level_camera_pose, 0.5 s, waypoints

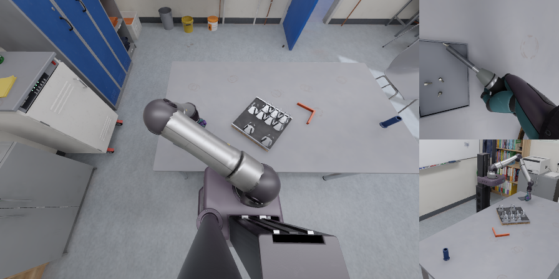R -53 828 413, 42 73 -53, -17 64 75, 0, tips 35 64 103, 20 37 68, 6 36 68, -9 32 63, -22 31 61. Base. Camera 846, 0 91 41, 100 0 0
R487707353542573447483564575000t500500500i500500500m500500500r500500500l500500500 B500500500

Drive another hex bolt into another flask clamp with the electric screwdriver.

R484707361554574459466563570000t499502499i500507489m500509494r498509492l501509488
